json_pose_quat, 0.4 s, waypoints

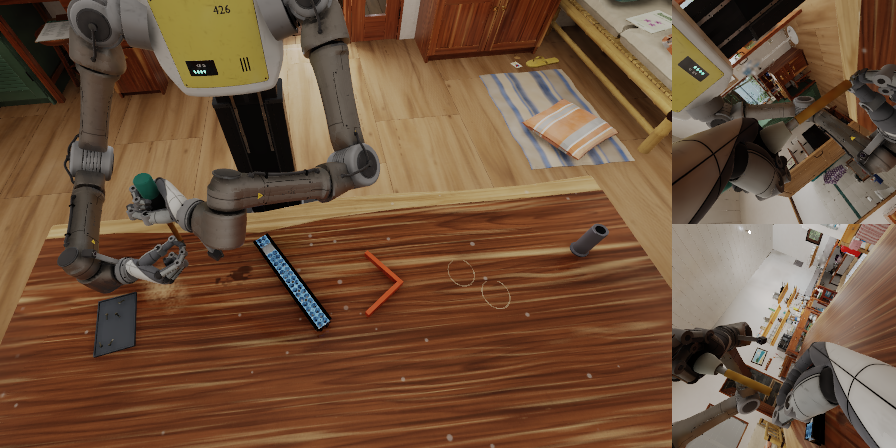R 485 -133 157, -57 78 25, 81 59 -2, 0, tips 19 45 123, 20 57 123, 7 48 71, -11 45 64. L 493 -193 311, 13 -99 0, 99 13 7, 0, tips 22 -63 116, 22 -40 74, 6 -39 73, -10 -36 67. Base. Camera 954 203 869, -56 4 -83, 11 99 -2
{"right": {"position": [0.485, -0.133, 0.157], "rotation": [0.707, -0.283, -0.543, -0.354], "gripper": 0.000, "thumb": [0.019, 0.045, 0.123], "index": [0.020, 0.057, 0.123], "middle": [0.007, 0.048, 0.071], "ring": [-0.011, 0.045, 0.064]}, "left": {"position": [0.493, -0.193, 0.311], "rotation": [0.546, 0.486, 0.515, -0.448], "gripper": 0.000, "thumb": [0.022, -0.063, 0.116], "index": [0.022, -0.040, 0.074], "middle": [0.006, -0.039, 0.073], "ring": [-0.010, -0.036, 0.067]}, "base": [0.000, 0.000, 0.000]}

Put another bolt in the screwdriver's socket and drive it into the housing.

{"right": {"position": [0.484, -0.133, 0.157], "thumb": [0.020, 0.050, 0.121], "index": [0.020, 0.055, 0.123], "middle": [0.007, 0.048, 0.072]}, "left": {"position": [0.491, -0.193, 0.312], "rotation": [0.539, 0.497, 0.509, -0.451], "thumb": [0.024, -0.071, 0.111], "index": [0.022, -0.047, 0.061], "middle": [0.007, -0.049, 0.064], "ring": [-0.011, -0.045, 0.060]}}
